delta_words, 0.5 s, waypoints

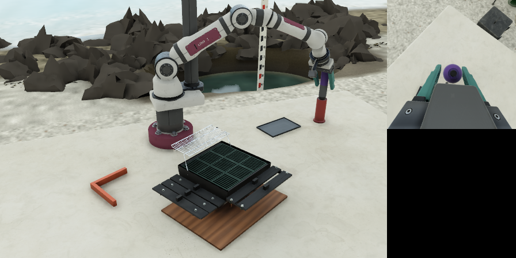R 494 618 1498, 32 86 39, 77 0 -63, 50. Camera 773, -1 47 88, 100 3 0

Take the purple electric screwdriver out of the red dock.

R left 39 up 82 near 49 cw 3 tipleft 1
